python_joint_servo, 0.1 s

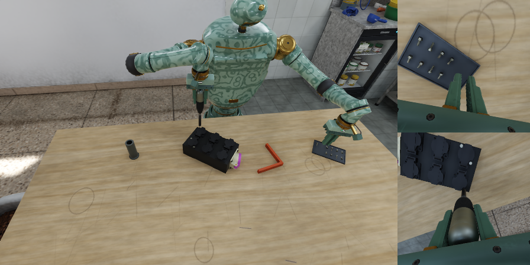R joints 114 58 -76 129 -119 130 35, 396 -235 247, 2 0 -100, -16 -99 0, 34. L joints 60 44 -31 86 118 -140 -115, 555 357 73, -3 -12 -99, -20 -97 12, 10. Torso joints 220. Base. Camera 1116 -328 797, -69 8 -72, 12 99 1
right.servo_j([1.985, 1.021, -1.326, 2.254, -2.083, 2.275, 0.616])
right.gripper.move(0.034)
left.servo_j([1.055, 0.775, -0.537, 1.494, 2.061, -2.452, -2.015])
left.gripper.move(0.010)
torso.move(0.220)
base.move(0.000, 0.000, 0.000)

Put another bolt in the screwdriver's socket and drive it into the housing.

right.servo_j([1.989, 1.020, -1.325, 2.253, -2.081, 2.278, 0.615])
right.gripper.move(0.024)
left.servo_j([1.059, 0.763, -0.535, 1.484, 2.003, -2.498, -2.265])
